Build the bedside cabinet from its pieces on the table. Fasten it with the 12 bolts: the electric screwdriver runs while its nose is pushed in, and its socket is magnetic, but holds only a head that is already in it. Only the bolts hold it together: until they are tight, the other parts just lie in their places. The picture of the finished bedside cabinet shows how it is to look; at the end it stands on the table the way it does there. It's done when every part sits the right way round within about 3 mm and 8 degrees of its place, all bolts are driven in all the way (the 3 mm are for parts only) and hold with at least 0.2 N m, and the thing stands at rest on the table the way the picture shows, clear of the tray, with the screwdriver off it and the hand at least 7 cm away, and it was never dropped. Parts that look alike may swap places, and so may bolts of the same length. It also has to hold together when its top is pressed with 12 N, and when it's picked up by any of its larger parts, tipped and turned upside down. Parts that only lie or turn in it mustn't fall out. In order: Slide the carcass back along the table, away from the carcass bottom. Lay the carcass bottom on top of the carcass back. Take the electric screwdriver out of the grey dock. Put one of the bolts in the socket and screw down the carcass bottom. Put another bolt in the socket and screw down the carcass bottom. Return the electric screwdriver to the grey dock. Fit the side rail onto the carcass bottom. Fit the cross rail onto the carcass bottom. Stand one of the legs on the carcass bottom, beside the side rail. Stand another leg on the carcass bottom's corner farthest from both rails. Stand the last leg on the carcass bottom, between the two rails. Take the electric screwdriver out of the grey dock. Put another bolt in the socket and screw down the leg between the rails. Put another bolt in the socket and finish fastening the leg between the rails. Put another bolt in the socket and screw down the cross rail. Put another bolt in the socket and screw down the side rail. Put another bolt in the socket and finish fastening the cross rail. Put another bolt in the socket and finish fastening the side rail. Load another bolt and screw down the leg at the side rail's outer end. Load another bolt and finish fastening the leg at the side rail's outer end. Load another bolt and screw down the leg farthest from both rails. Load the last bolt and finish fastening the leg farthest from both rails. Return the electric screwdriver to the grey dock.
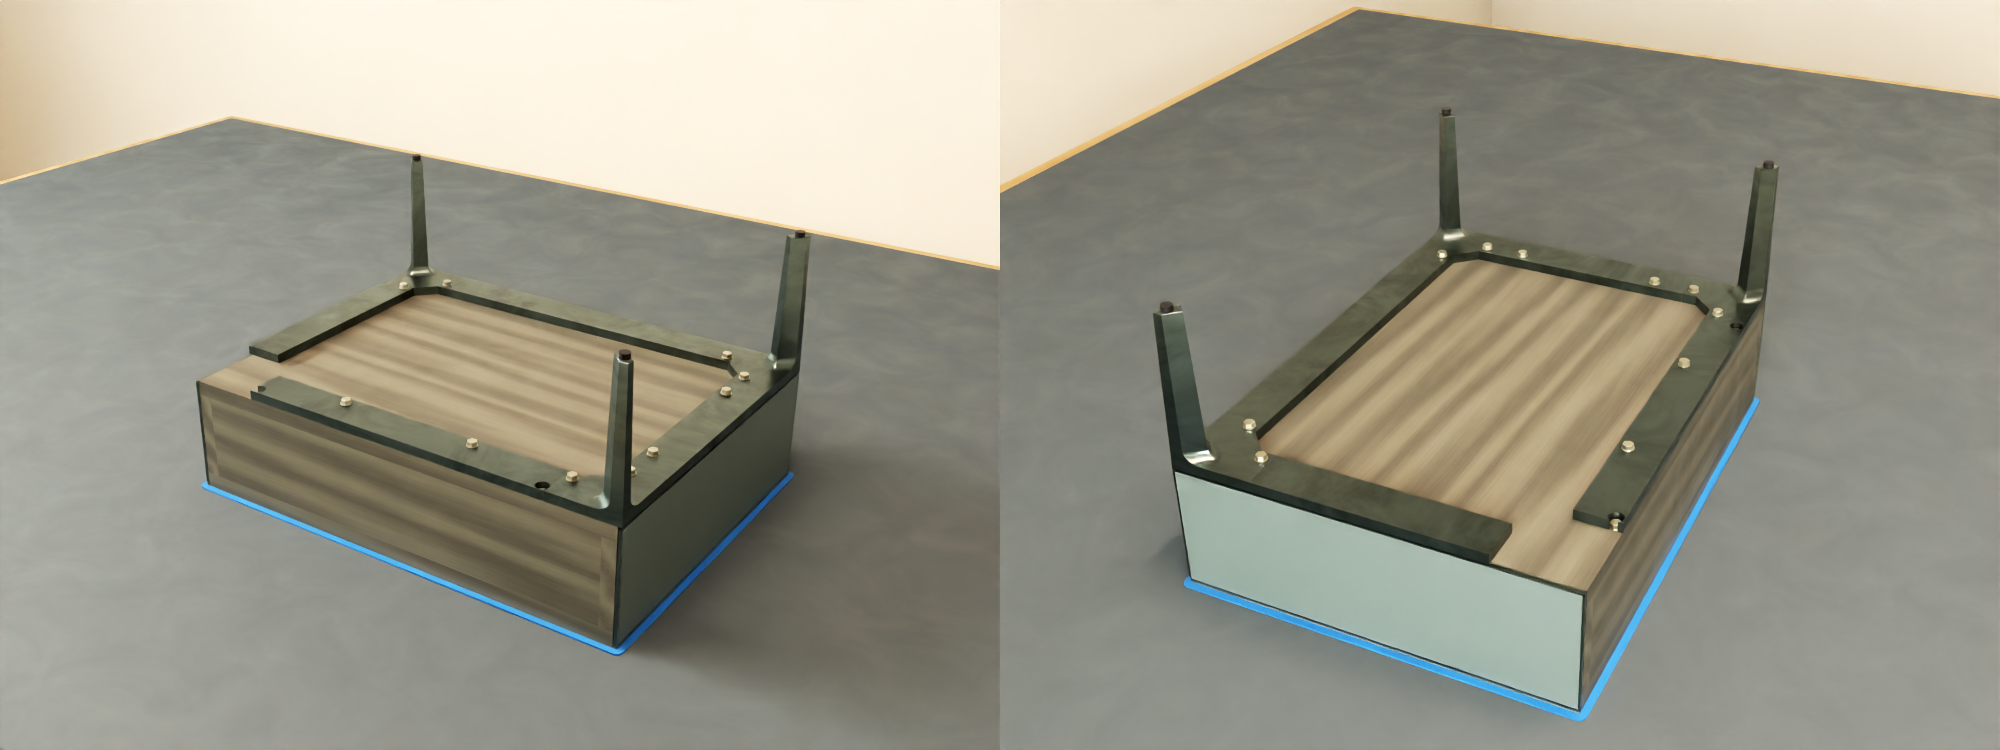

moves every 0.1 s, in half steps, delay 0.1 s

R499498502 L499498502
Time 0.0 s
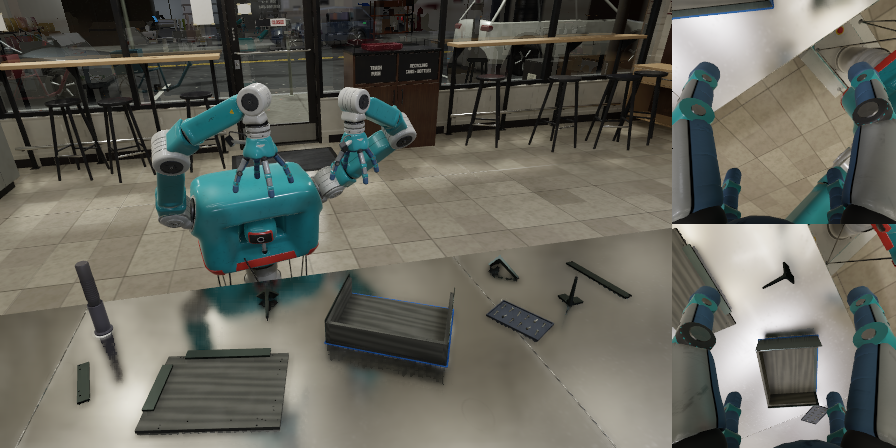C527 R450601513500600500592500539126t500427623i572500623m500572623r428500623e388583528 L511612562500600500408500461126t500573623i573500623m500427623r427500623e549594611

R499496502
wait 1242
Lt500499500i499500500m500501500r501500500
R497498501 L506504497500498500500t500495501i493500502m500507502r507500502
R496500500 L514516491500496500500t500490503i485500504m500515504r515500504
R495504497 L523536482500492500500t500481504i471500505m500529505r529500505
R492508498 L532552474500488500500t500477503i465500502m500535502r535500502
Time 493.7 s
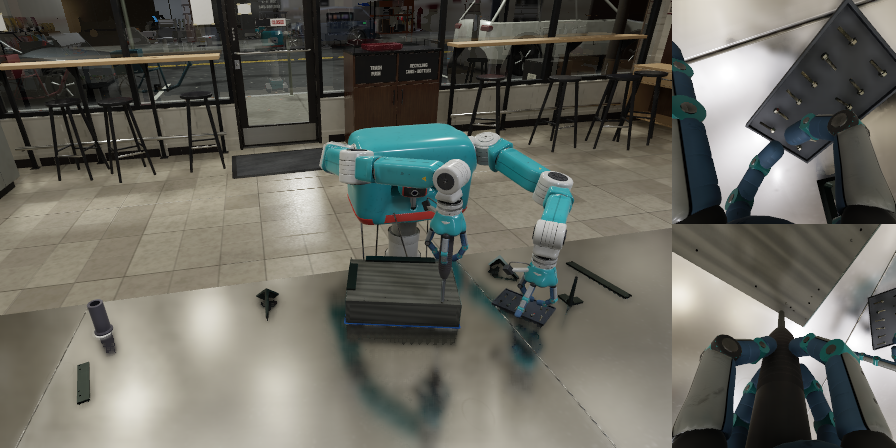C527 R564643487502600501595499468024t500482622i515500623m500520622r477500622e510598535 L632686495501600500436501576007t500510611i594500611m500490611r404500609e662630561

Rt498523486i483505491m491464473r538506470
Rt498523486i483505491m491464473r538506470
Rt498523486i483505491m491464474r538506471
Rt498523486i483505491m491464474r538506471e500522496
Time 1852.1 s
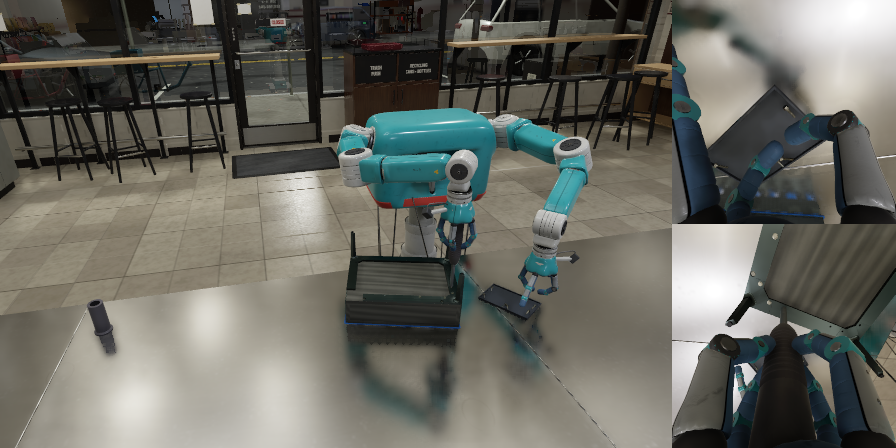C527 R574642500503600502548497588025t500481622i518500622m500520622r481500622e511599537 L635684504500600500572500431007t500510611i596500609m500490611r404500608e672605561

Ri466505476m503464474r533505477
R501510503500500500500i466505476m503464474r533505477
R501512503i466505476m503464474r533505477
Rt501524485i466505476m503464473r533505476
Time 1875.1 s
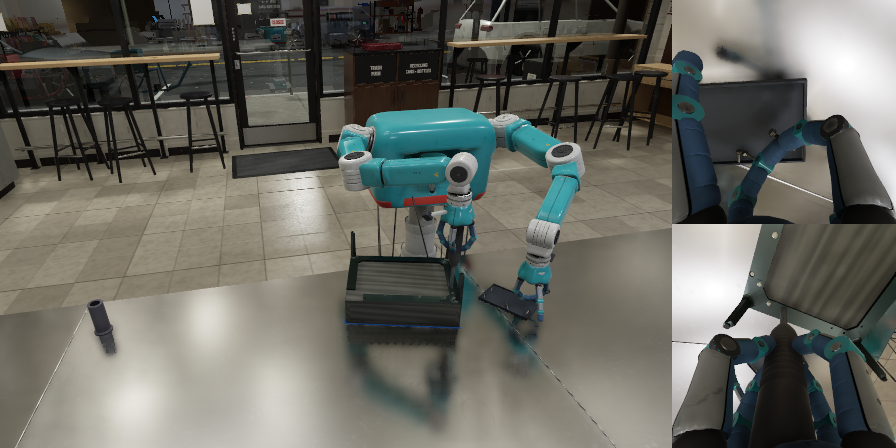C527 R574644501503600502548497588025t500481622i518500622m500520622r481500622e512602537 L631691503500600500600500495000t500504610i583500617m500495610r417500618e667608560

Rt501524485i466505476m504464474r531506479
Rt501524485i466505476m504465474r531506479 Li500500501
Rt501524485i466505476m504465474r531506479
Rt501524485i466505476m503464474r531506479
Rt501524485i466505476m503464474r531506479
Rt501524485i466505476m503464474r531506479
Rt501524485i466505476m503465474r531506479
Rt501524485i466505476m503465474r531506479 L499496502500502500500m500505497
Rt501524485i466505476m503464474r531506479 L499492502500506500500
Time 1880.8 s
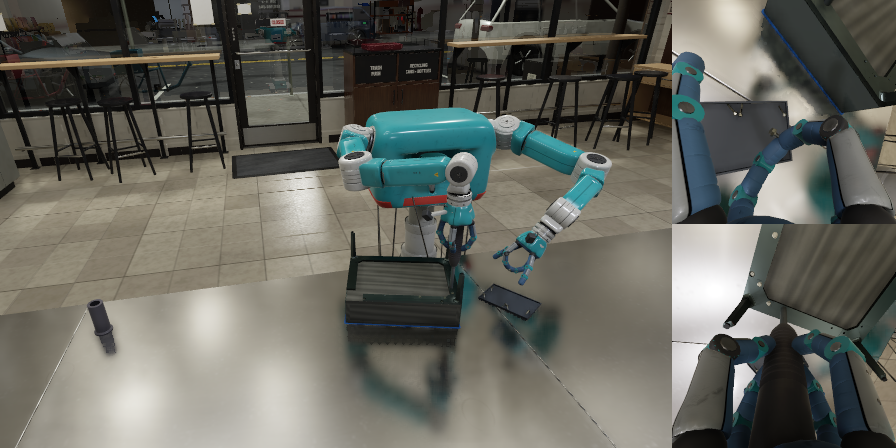C527 R574644501503600502548497588025t500481622i518500622m500520622r481500622e512602537 L618672517434574487425435507000t500504611i583500618m500495611r417500618e698623578

Rt501524485i466506476m503464474r531506479 L494490503476526503500
Rt501524485i466506476m503464474r531506479 L494492503476526503500
Rt501524485i466506476m503464474r531506479 L494492503476524503500e504506505
Rt501524485i466506476m503464474r531506479 L493494505473524504500
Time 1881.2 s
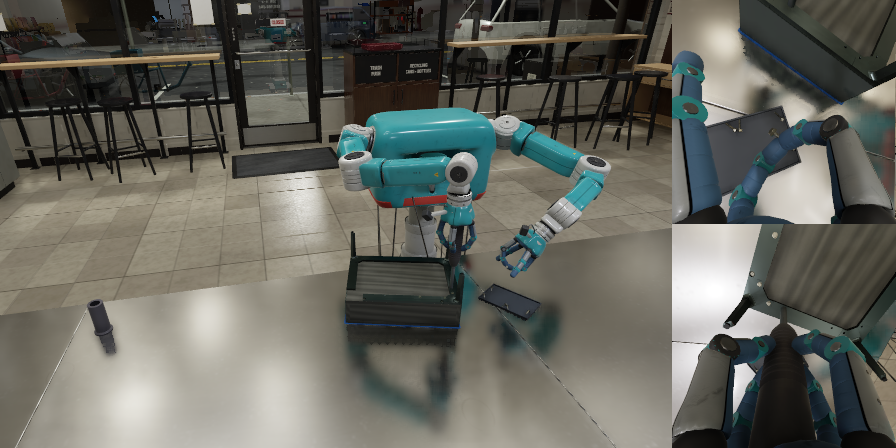C527 R574644501503600502548497588025t500481622i518500622m500520622r481500622e512602537 L616670517430570488431437534000t500504611i583500618m500495611r417500618e699625579

Rt501524485i466506476m503465474r531506479 L493492505471524503500
R499512502t501524485i466506476m503465474r531506479 L495492506471522503500
Rt501524485i466506476m503464474r531506479 L495490506473520504500
Rt501524485i466506476m503464474r531506479 L496490507473520504500
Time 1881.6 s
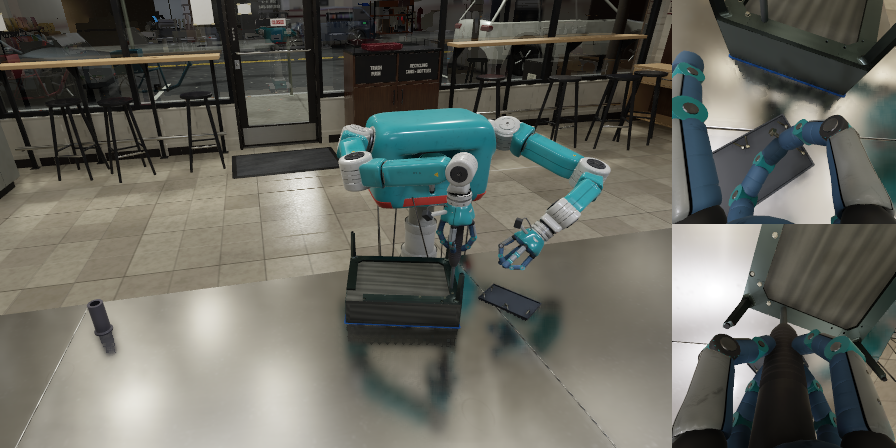C527 R574644501503600502548497588025t500481622i518500622m500520622r481500622e511602537 L615669518426566486440445558000t500504611i583500618m500495611r417500618e700628582

Rt501524485i466506476m503464474r531506479 L496490507471522503500
Rt501524485i466506476m503464474r531506479 L495492506471522503500
Rt501524485i466506476m503464474r531506479 L495492506471522503500
Rt501524485i466506476m503464474r531506479 L495490504471522503500
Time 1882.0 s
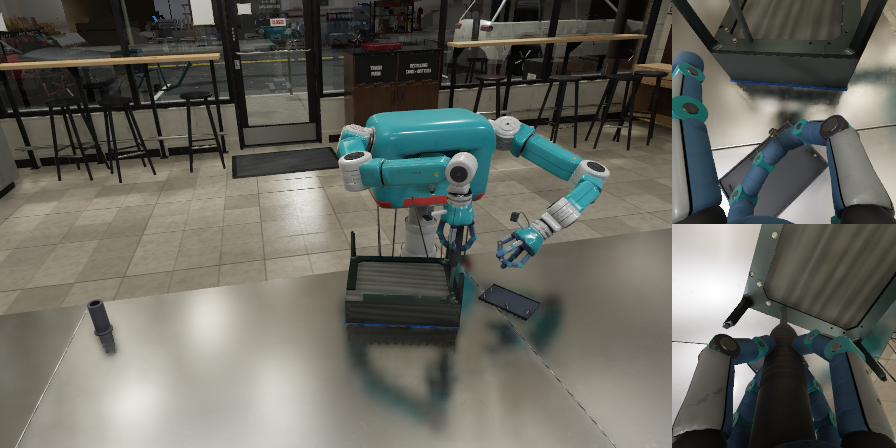C527 R574644501503600502548497588025t500481622i518500622m500520622r481500622e511602537 L614668520422561485452459578000t500504611i583500618m500495611r417500618e701632584

Rt501524485i466506476m503464474r531506479 L495490504471522503500
Rt501524485i466506476m503464474r531506479 L494490503471522503500
Rt501524485i466506476m503464474r531506479 L493492505471522503500
Rt501524485i466506476m503464474r531506479 L494492503471520503500
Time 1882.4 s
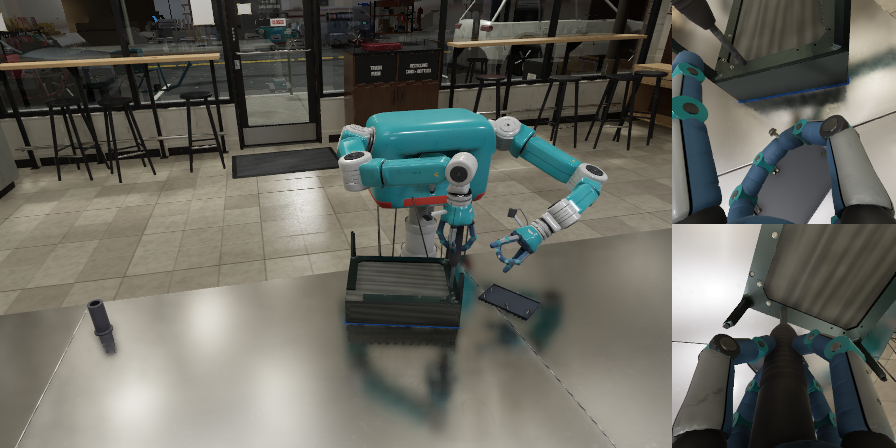C527 R574644501503600502548497588025t500481622i518500622m500520622r481500622e511602537 L612666521418556485468477592000t500504611i583500618m500495611r417500618e700635585

Rt501524485i466506476m503464474r531506479 L495492504473520504500
Rt501524485i466506476m503464474r531506479 L497490505475520505500
Rt501524485i466506476m503464474r531506479 L497492505480514503500
Rt501524485i466506476m503464474r531506479 L498494504488510501500
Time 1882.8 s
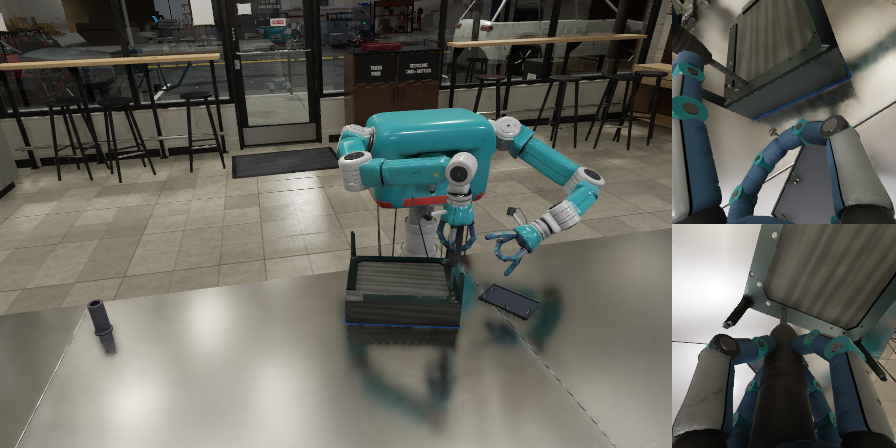C527 R574644501503600502548497588025t500481622i518500622m500520622r481500622e511602537 L611665522415551487482496598000t500504611i583500618m500495611r417500618e700639587

Rt501524485i466506476m503464474r531506479 L497496501493506501500
Rt501524485i466506476m503464474r531506479
Rt501524485i466506476m503464474r531506479
Rt501524485i466506476m503464474r531506479
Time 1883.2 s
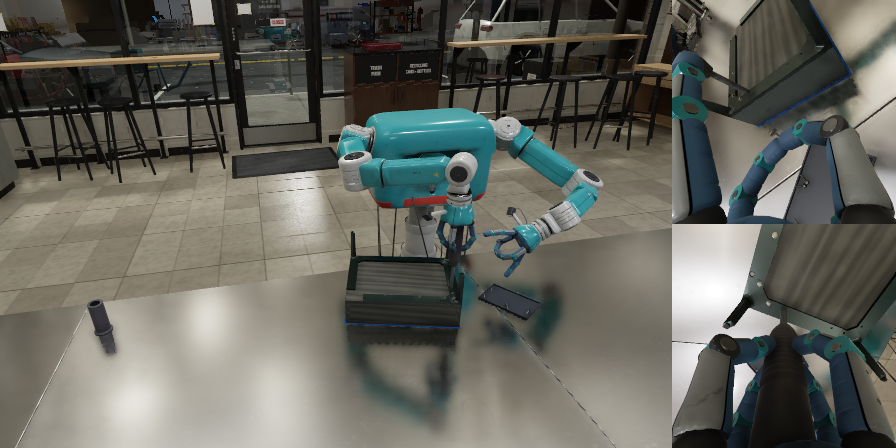C527 R574644501503600502548497588025t500481622i518500622m500520622r481500622e511602537 L611664522414550487485500599000t500504611i583500618m500495611r417500618e699639587

Rt501524485i466506476m503464474r531506479
Rt501524485i466506476m503464474r531506479
Rt501524485i466506476m503464474r531506479
Rt501524485i466506476m503464474r531506479
Rt501524485i466506476m503464474r531506479
Rt501524485i466506476m503464474r531506479
Rt501524485i466506476m503464474r531506479
Rt501524485i466506476m503464474r531506479
Rt501524485i466506476m503464474r531506479
Rt501524485i466506476m503464474r531506479
Rt501524485i466506476m503464474r531506479
Rt501524485i466506476m503464474r531506479
Rt501524485i466506476m503464474r531506479
Rt501524485i466506476m503464474r531506479
Rt501524485i466506476m503464474r531506479
R500506500t501524485i466506476m503464474r531506479
R500496500t501524485i466506476m503464474r531506479
R504478502501500498500t501524485i466506475m503464474r532506479
R507460504503502495500t501524485i466506476m503464474r532506479
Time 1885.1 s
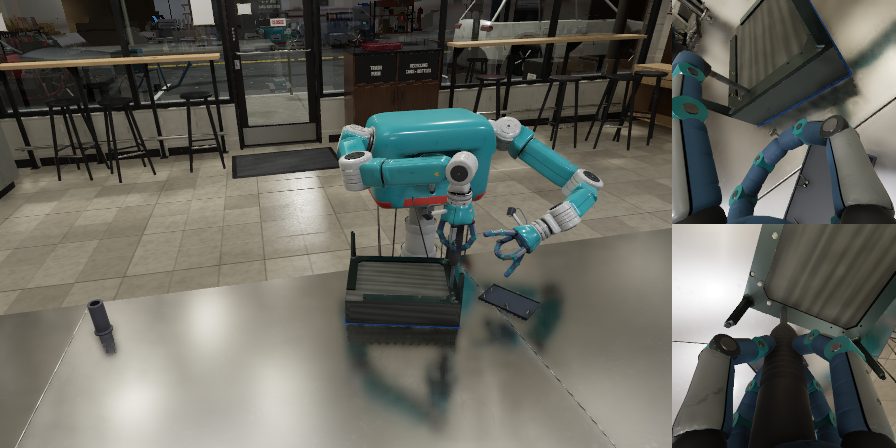C527 R574642500503600502548497588025t500481622i518500622m500520622r481500622e512602537 L611665522414550487485500599000t500504611i583500618m500495611r417500618e699639587

R512452506508504489500t501524485i465506475m503463471r532506478
R516458508515506481500t501524485i466506475m503463472r532506478
R518472509519506476500t501524485i466506475m503464472r532506478
R519478507520508474500t501524485i466506475m503464473r532506478
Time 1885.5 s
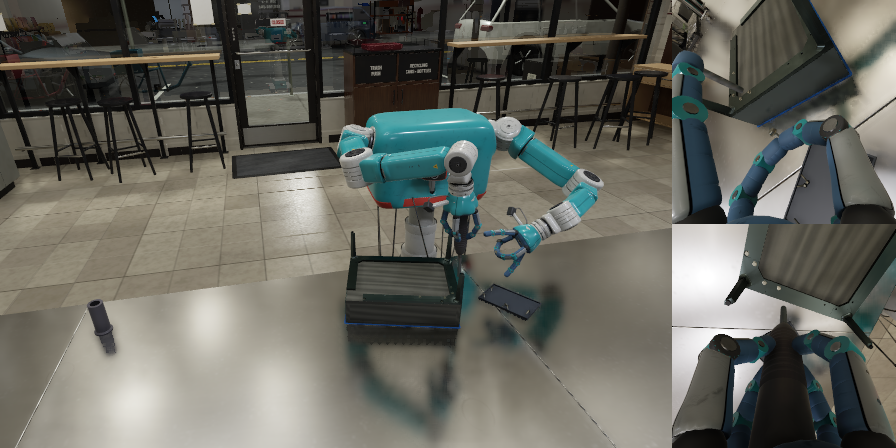C527 R577635502513599510550484585025t500481622i518500622m500520622r481500622e513600537 L611664522414550487485500599000t500504611i583500618m500495611r417500618e700639587

R519478507519508476500t501524485i466506475m503464473r532506478
R517476507519508476500t501524485i466506475m503463472r532506478
R519476507519508476500t501524485i466506475m503463472r532506478
R520476508519508476500t501524485i466506475m503463472r532506478
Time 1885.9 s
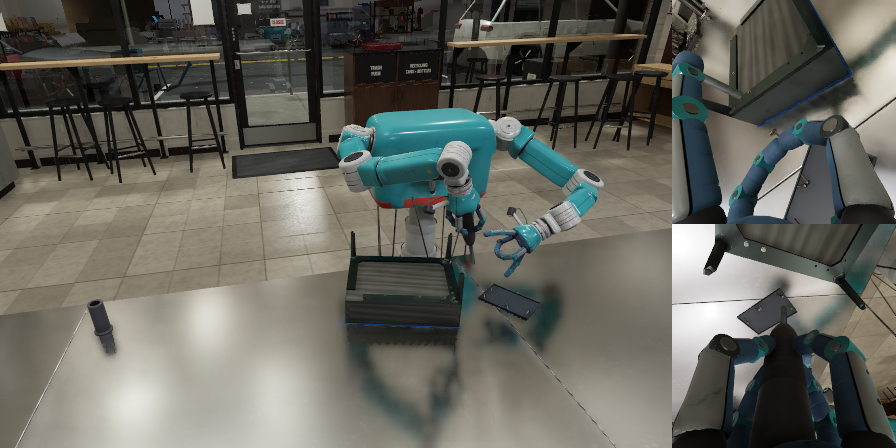C527 R582631503532592524550462578025t500481622i518500622m500520622r481500622e513602537 L611664522414550487485500599000t500504611i583500618m500495611r417500618e700639587

R520476510519508476500t501524485i466506475m503464472r532506478
R516478508518508478500t501524485i466506475m503464472r532506478
R511482506513506484500t501524485i466506475m503463472r532506478e496504500
R507486504507504490500t501524485i466506475m503463472r532506478
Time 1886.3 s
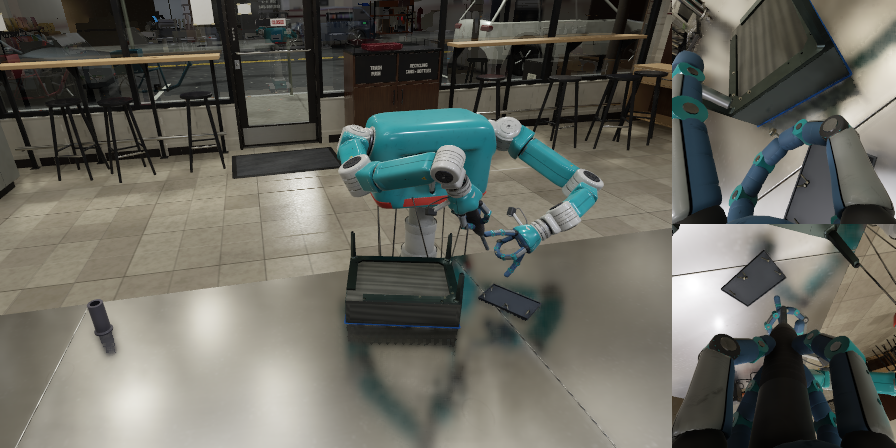C527 R586627505548581534546444569025t500481622i518500622m500520622r481500622e513605537 L611664522414550487485500599000t500504611i583500618m500495611r417500618e699639587

R504490502505502496500t501524485i466506475m503463472r532506478
Rt501524485i466506475m503463472r532506478
Rt501524485i466506475m503463472r532506478
Rt501524485i466506475m503463472r532506478
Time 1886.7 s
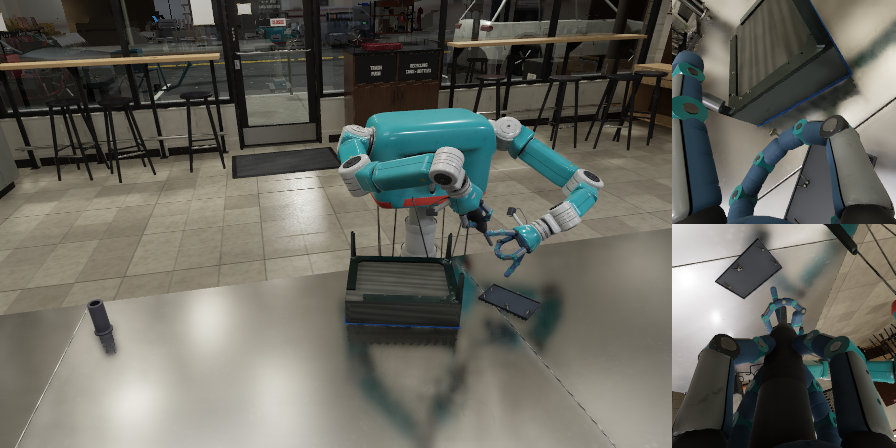C527 R587626505551579535546441566025t500481622i518500622m500519622r481500622e513605537 L611664522414550487485500599000t500504611i583500618m500495611r417500618e699639587

Rt501524485i466506475m503463472r532506478
Rt501524485i466506475m503463472r532506478
Rt501524485i466506475m503463472r532506478
Rt501524485i466506475m503463472r532506478
Rt501524485i466506475m503463472r532506478
Rt501524485i466506475m503463472r532506478
Rt501524485i466506475m503463472r532506478
Rt501524485i466506475m503463472r532506478
Rt501524485i466506475m503463472r532506478
Rt501524485i466506475m503463472r532506478
Rt501524485i466506475m503463472r532506478
Rt501524485i466506475m503463472r532506478
Rt501524485i466506475m503463472r532506478
Rt501524485i466506475m503463472r532506478
Rt501524485i466506475m503463472r532506478
Rt501524485i466506475m503463472r532506478
Rt501524485i466506476m503463472r532506478
Rt501524485i466506476m503463472r532506478
Rt501524485i466506476m503463472r532506478
Rt501524485i466506476m503463472r532506478
Rt501524485i466506476m503463472r532506478
Rt501524485i466506476m503463472r532506478
Rt501524485i466506476m503463472r532506478
Rt501524485i466506476m503463472r532506478
Rt501524485i466506476m503463472r532506478
Rt501524485i466506476m503463472r532506478
Rt501524485i466506476m503463472r532506478
Rt501524485i466506476m503463472r532506478
Rt501524485i466506476m503463472r532506478
Rt501524485i466506476m503463472r532506478
Rt501524485i466506476m503463472r532506478
Rt501524485i466506476m503463472r532506478
Rt501524485i466506476m503463472r532506478
Rt501524485i466506476m503463472r532506478
Rt501524485i466506476m503463472r532506478
Rt501524485i466506476m503463472r532506478
Rt501524485i466506476m503463472r532506478
Rt501524485i466506476m503463472r532506478
Rt501524485i466506476m503463472r532506478
Rt501524485i466506476m503463472r532506478
Rt501524485i466506476m503463472r532506478
Rt501524485i466506476m503463472r532506478
Rt501524485i466506476m503463472r532506478
Rt501524485i466506476m503463472r532506478
Rt501524485i466506476m503463472r532506478
Rt501524485i466506476m503463472r532506478
Ri466506476m503463472r532506478
Ri466506476m503463472r532506478
Ri466506476m503463472r532506478
Ri466506476m503463472r532506478
Ri466506476m503463472r532506478
Ri466506476m503463472r532506478
Ri466506476m503463472r532506477
Ri466506476m503463472r532506477
Ri466506476m503463472r532506477
Ri466506476m503463472r532506478
Ri466506476m503463472r532506477
Ri466506476m503463472r532506477
Ri466506476m503463472r532506477
Ri466506476m503463472r532506477
Ri466506476m503463472r532506477
Ri466506476m503463472r532506477
R502498505500502500500i466506476m503463472r532506477
R503500506502506501500i466506476m503463472r532506477
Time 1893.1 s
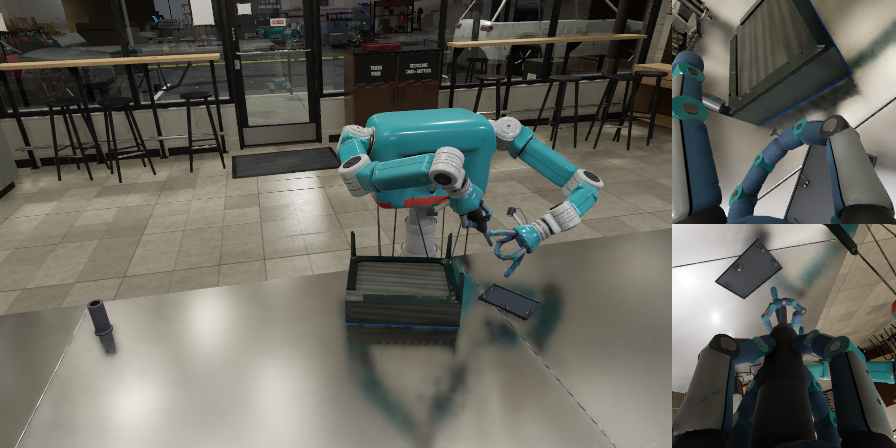C527 R587626505551579535546441566025t500481622i518500622m500519622r481500622e512606537 L611664522414550487485500599000t500504611i583500618m500495611r417500618e699639587

R506502505507510504500i466506476m503463472r532506477
R510504507511514506500i466506476m503463472r532506477
R511506510510516507500i466506476m503463472r532506477
R511506510508516506500i466506476m503463472r532506477
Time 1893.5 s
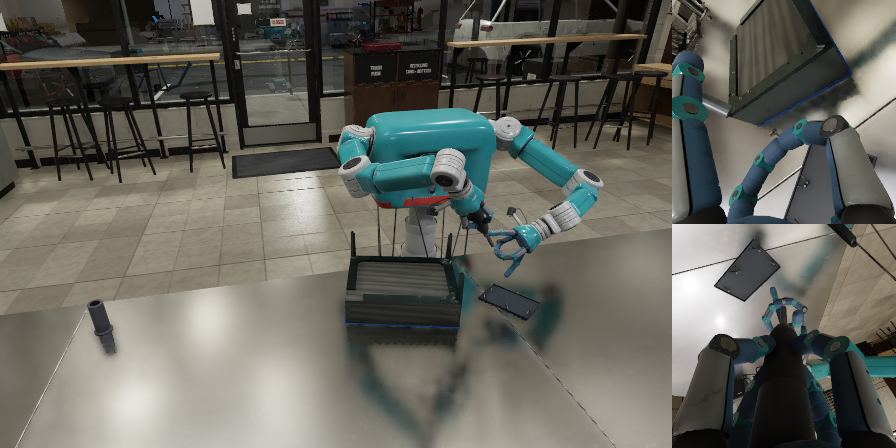C527 R589627506551578535552439560025t500481622i518500622m500519622r481500622e513606537 L611664522414550487485500599000t500504611i583500618m500495611r417500618e699639587

R507504508507512504500i466506476m503463472r532506477
R503500506505508503500i466506476m503463472r532506477
R503496504i466506476m503463472r532506477
Ri466506476m503463472r532506477
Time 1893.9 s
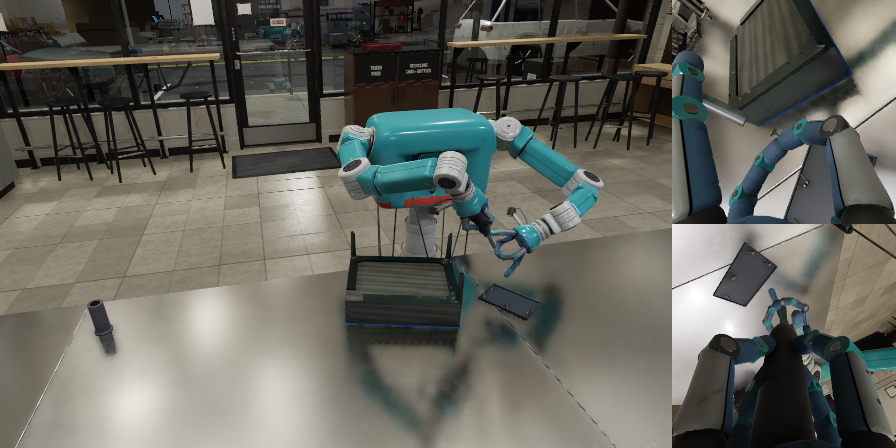C527 R590629507551578535559438551025t500481622i518500622m500519622r481500622e513608537 L611664522414550487485500599000t500504611i583500618m500495611r417500618e699639587

Ri466506476m503463472r532506477
Ri466506476m502463472r532506477
Ri466506476m502463472r532506477
Ri466506476m502463472r532506477
Ri466506476m502463472r532506477
Ri466506476m502463472r532506477
Ri466506476m502463472r533506477
Ri466506476m502463472r533506477
Ri466506476m502463472r533506477
Ri466506476m502463472r533506477
Ri466506476m502463472r533506477
Ri466506476m502463472r533506477
Ri466506476m502463472r533506477
Ri466506476m502463472r533506477
Ri466506476m502463472r533506477
Ri466506476m502463472r533506477
Ri466506476m502463472r533506477
Ri466506476m502463472r533506477
Ri466506476m502463472r533506477
Ri466506476m502463472r533506477
Ri466506476m502463472r533506477
Ri466506476m502463472r533506477
Ri466506476m502463472r533506477
Ri466506476m502463472r533506477
Ri466506476m502463472r533506477
Ri466506476m502463472r533506477
Ri466506476m502463472r533506477
Ri466506476m502463472r533506477
Ri466506476m502463472r533506477
Ri466506476m502463472r533506477
Ri466506476m502463472r533506477
Ri466506476m502463472r533506477
Ri466506476m502463472r533506477
Ri466506476m502463472r533506477
Ri466506476m502463472r533506477
Ri466506476m502463472r533506477
Ri466506476m502463472r533506477
Ri466506476m502463472r533506477
Ri466506477m502463472r533506477
Ri466506477m502463472r533506477
Ri466506476m502463472r533506477
Ri466506476m502463472r533506477
Ri466506476m502463472r533506477
Ri466506476m502463472r533506477
Ri466506476m502463472r533506477
Ri466506476m502463472r533506477
Ri466506476m502463472r533506477
Ri466506476m502463472r533506477
Ri466506476m502463472r533506477 L499490502504500500500
Ri466506476m502463472r533506477 L498482499509500500500
